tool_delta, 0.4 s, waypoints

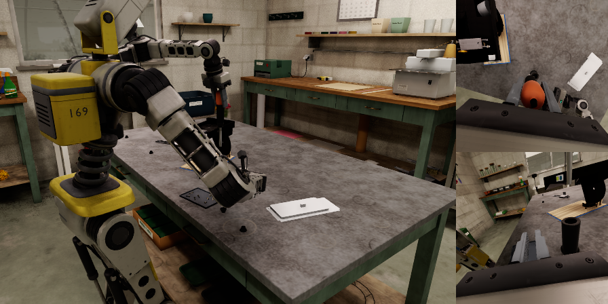R -48 475 1156, -69 13 71, 72 0 70, 14. L -26 236 1283, 19 97 18, 69 0 -73, 34. Base. Camera 1336, 0 32 95, 100 0 0

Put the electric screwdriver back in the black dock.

R500500500 L480536536500500499489 B500500500
